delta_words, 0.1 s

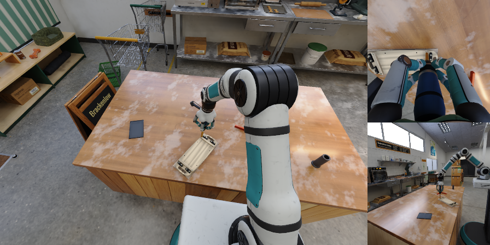R 120 748 572, 0 100 6, 100 1 -9, 28, tips 0 -25 146, 21 -6 146, 12 16 146, -12 17 147, -23 -6 146. Base. Camera 900, 0 78 62, 100 0 0

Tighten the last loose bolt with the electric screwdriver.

R down 3 away 1 tipaway 0 close 15t502531479i458513462m477470473r524464464l541509467 B500500500
